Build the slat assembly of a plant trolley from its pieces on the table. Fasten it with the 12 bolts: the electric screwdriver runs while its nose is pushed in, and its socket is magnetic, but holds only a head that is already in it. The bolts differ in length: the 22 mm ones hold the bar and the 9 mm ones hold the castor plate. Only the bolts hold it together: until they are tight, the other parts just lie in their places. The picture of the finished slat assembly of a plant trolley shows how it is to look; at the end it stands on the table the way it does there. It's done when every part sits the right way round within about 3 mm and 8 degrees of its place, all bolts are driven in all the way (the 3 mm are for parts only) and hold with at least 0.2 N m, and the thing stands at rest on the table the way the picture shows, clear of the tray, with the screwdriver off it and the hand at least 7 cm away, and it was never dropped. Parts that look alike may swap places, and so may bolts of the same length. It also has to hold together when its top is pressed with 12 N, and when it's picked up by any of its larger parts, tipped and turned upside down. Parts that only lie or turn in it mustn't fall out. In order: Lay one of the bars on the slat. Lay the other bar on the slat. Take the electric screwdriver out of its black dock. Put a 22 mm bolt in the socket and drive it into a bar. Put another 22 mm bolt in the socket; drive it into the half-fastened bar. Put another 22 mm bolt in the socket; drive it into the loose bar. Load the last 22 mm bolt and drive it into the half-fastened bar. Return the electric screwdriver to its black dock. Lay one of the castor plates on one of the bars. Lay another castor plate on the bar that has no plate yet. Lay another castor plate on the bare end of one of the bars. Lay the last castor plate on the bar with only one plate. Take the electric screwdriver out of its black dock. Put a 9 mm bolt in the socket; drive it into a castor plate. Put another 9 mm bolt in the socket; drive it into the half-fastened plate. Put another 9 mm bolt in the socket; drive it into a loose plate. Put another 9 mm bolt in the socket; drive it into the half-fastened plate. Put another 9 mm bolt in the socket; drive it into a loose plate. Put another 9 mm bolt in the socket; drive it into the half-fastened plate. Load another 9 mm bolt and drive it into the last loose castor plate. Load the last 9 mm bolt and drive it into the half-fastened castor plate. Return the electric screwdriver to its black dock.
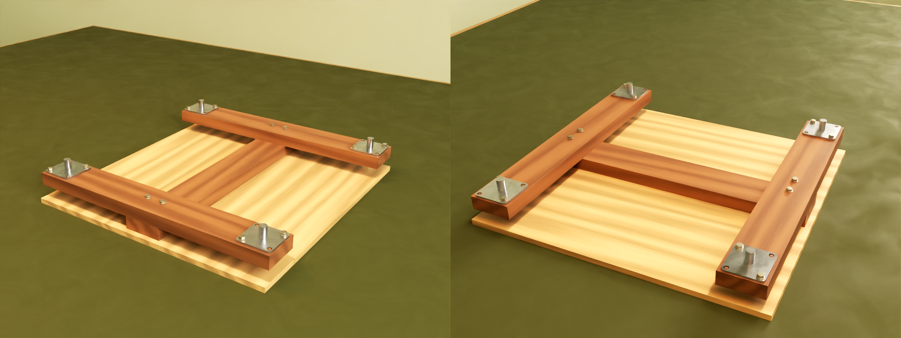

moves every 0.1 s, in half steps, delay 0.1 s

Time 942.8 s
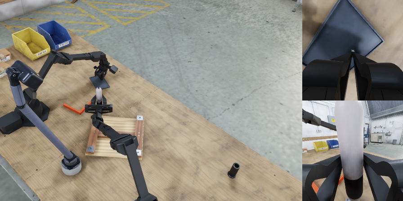C543 R453788555491497600599506509032 L445834643502600500532500595002

hold
R507518502
hold
hold
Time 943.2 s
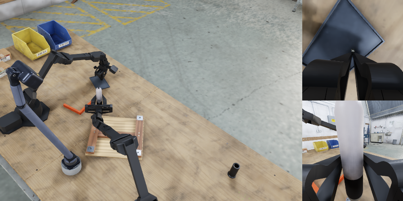C543 R453788555491497600599506509032 L445834643502600500532500595002

hold
hold
hold
R506518500
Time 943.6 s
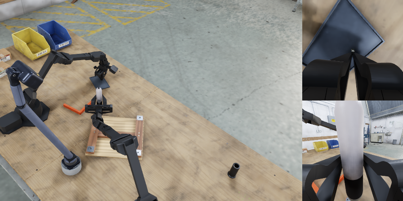C543 R453788555491497600599507509032 L445834643502600500532500595002

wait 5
R504518501
hold
hold
R506504500497500500500
R507472502503500503500
R507448502507500504500
R506434503510502504500
R506434503
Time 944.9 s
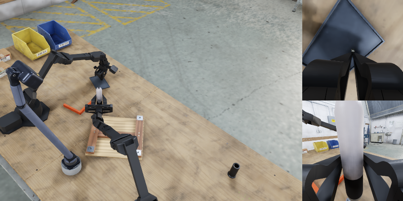C543 R453787555491497600599507510032 L445834643502600500532500595002

R506448503508502503500
R504470504506500503500
R504500501501500499500
R503520500499500499500
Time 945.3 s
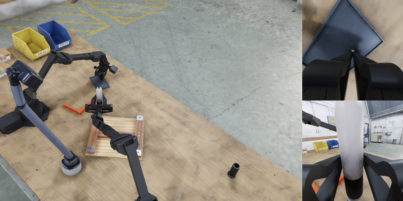C543 R453787555491498600599507509032 L445834643502600500532500595002

R504528501496500499500
R504530501
hold
hold
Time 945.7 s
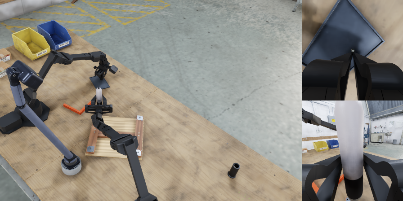C543 R453788555491497600599506510032 L445834643502600500532500595002

R506526500
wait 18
L503494500501500499500
L505472509504500496500
L505450514507500493500
L507432516
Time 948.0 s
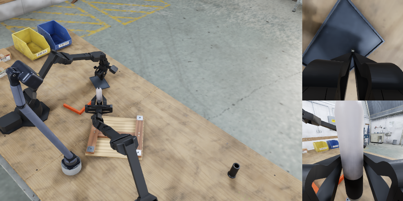C543 R453788555491497600599506510032 L445834643502600500532500595002

L513414510507500490500
L524398499504496487500
L537398475502492484500
L551412446496486482500
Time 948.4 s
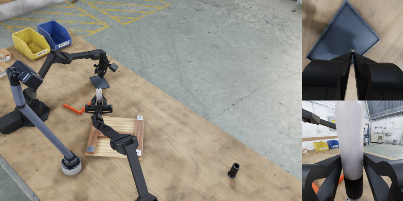C543 R453788555491497600599506510032 L446828642503600498530501595002

L568426415491480479500
L583440387483476477500
L587454372479470478500
L586458364475468480500
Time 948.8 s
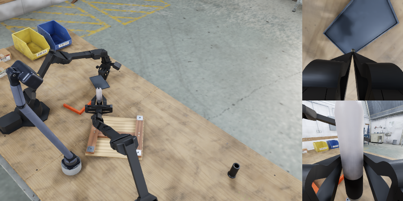C543 R453788555491497600599506510032 L456823627511599490516508598002

L579460360473466481500
L575460356471464484500
L571460351469462485500
L567458347466462488500
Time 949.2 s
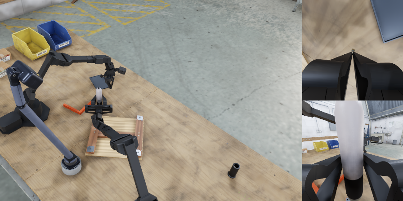C543 R453788555491497600599506510032 L467823604520595476496525597002

L561454344465462489500
L554450345463462494500
L547452350462462498500
L542458354462462501500
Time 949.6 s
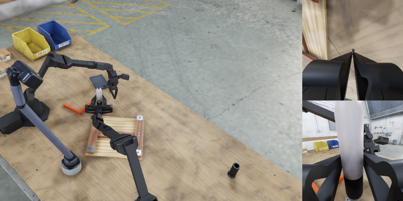C543 R453788555491497600599506510032 L474822583526590464477542588002

L537474362465466501500
L531498379470472504500
L527516399479480504500
L524528424487486501500
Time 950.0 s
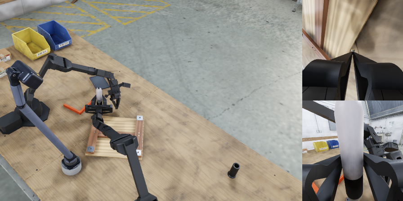C543 R453788555491497600599506510032 L480823560530582452459557571002

L522538445
L521530461497496497500
L519518473
L513512482
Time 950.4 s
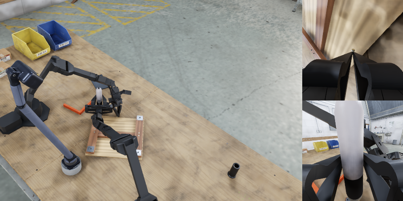C543 R453788555491497600599506510032 L482829553531581451456558569002

L507510487500502497500
L503508492500502500500
L500506494
L500504494
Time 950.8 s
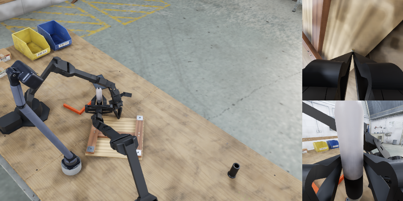C543 R453788555491497600599506510032 L483832552531581450456558568002

L499506493
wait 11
R504522501
R504514501496500499500 L499506496
R503486500501500501500 L499506496501502501500
R501440501510500504500
